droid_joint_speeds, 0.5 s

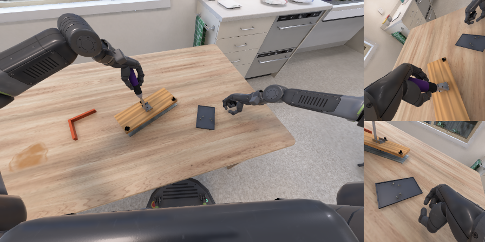R joints 97 66 -119 98 115 -25 -12, 482 -270 35, -13 28 -95, 87 49 2, 2, tips 17 35 106, 18 59 107, 6 43 74, -10 40 66, -22 39 60. L joints 93 48 -78 103 81 -72 21, 516 163 206, -9 7 -99, -82 57 11, 23, tips 15 -27 124, 24 -65 125, 7 -64 125, -10 -43 56, -22 -42 51. Torso joints 242. Base. Head -3 53. Camera 108 -5 556, 53 -3 -85, -6 -100 0

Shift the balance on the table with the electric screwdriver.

[0.00, 0.00, 0.00, 0.00, 0.00, 0.00, 0.00, 0.99, 0.000, 0.000, 0.000, 0.000, 0.000, 0.000, 0.000, 0.000, 0.000, 0.000, 0.000, 0.000, 0.000, 0.000, 0.000, 0.00, -0.01, 0.00, -0.07, 0.00, 0.00, -0.05, 0.92, 0.000, 0.000, 0.000, 0.000, 0.000, 0.000, 0.000, 0.000, 0.000, 0.000, 0.000, 0.000, 0.000, 0.000, 0.000, 0.000, 0.000, 0.000, 0.000, 0.00, 0.00]
